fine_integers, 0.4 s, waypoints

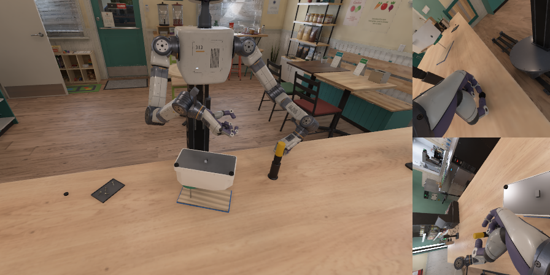R 556 11 311, 1 100 -4, 82 -3 -57, 19, tips 17 23 107, 17 71 108, 6 43 74, -10 40 66, -21 39 60. L 430 357 -3, 0 0 -100, -1 100 0, 5, tips 18 -32 106, 18 -60 107, 7 -44 66, -10 -41 59, -21 -41 54. Base. Camera 1192 -284 687, -81 22 -55, 25 97 2
55629,1085,31061,-14757,-7692,-7496,1876,1749,2320,10652,1710,7064,10787,643,4328,7426,-985,4021,6614,-2112,3909,5973,42969,35656,-326,-82,31393,-27,467,1766,-3196,10616,1818,-5964,10743,678,-4363,6645,-1026,-4148,5914,-2142,-4111,5363,0,0,0

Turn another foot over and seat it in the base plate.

55577,2603,30954,-14760,-7690,-7493,1867,1744,2308,10651,1712,7068,10783,645,4355,7346,-987,4000,6547,-2092,3904,5980,42964,35637,439,-80,31393,-30,110,1756,-3397,10515,1919,-5554,10645,675,-4362,6689,-1002,-4138,5919,-2099,-4103,5357,0,0,0
